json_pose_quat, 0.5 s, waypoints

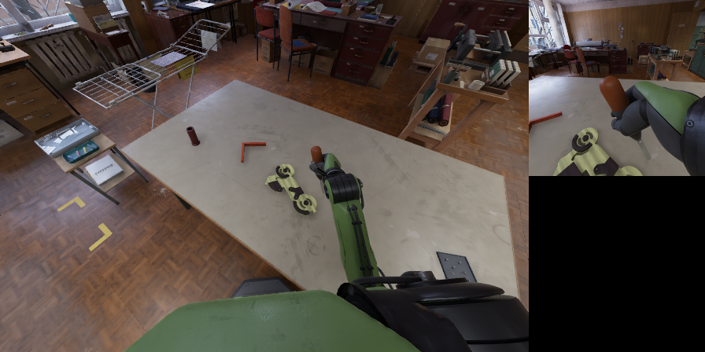R 518 -220 949, 51 33 -80, 69 -71 14, 1, tips 15 45 122, 23 62 123, 6 60 123, -10 45 57. Base. Head -5 54. Camera 123 -6 1456, 59 -5 -81, -9 -100 0
{"arm": {"position": [0.518, -0.220, 0.949], "rotation": [0.057, -0.871, -0.373, -0.315], "gripper": 0.001, "thumb": [0.015, 0.045, 0.122], "index": [0.023, 0.062, 0.123], "middle": [0.006, 0.060, 0.123], "ring": [-0.010, 0.045, 0.057]}, "base": [0.000, 0.000, 0.000], "head": [-0.086, 0.941]}

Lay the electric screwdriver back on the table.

{"arm": {"position": [0.533, -0.322, 0.911], "rotation": [0.014, -0.930, -0.303, -0.206], "gripper": 0.000, "thumb": [0.014, 0.064, 0.113], "index": [0.023, 0.058, 0.122], "middle": [0.006, 0.052, 0.119], "ring": [-0.010, 0.044, 0.057]}}
